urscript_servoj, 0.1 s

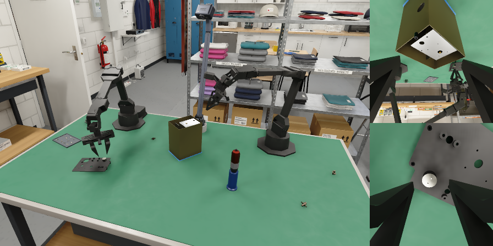R joints 11 22 92 4 66 -35, 491 -376 820, -1 6 -100, 70 -71 -5, 38. L joints 57 -11 99 14 60 -32, 247 102 1040, 11 -57 -82, 99 10 7, 66. Camera 1341 318 1507, -85 -26 -45, -29 96 0
servoj([0.1872, 0.3796, 1.6051, 0.0626, 1.1577, -0.6152]) # right
rq_move(108) # right
servoj([0.9941, -0.1921, 1.7204, 0.2505, 1.0474, -0.5641]) # left
rq_move(0) # left

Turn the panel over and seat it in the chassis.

servoj([0.1950, 0.3919, 1.6289, 0.0710, 1.1217, -0.6131]) # right
